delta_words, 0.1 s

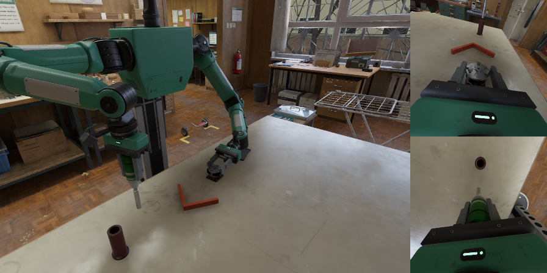R -206 363 511, 0 100 0, -90 0 43, 37. L 35 548 812, -61 19 -77, -78 0 63, 56. Base. Camera 602, -1 45 89, 100 2 0

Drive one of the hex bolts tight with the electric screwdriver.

R right 32 away 39 ccw 10 close 10 L right 0 tipaway 0 close 10
